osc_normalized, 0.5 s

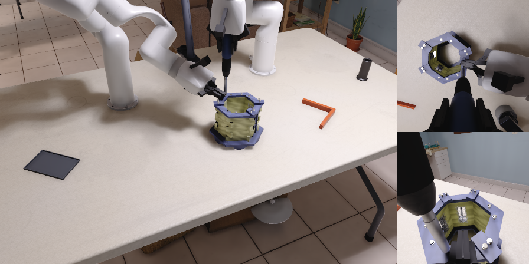R 378 -68 916, 73 58 -36, 59 -80 -11, 0. L 378 -42 1087, 0 1 -100, -68 -73 0, 34. Camera 1307 -566 1572, -72 33 -62, 42 91 0

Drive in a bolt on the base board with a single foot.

[0.000, 0.000, 0.000, 0.000, 0.000, 0.000, 0.99, 0.000, 0.000, 0.000, 0.000, 0.000, 0.000, 0.99]
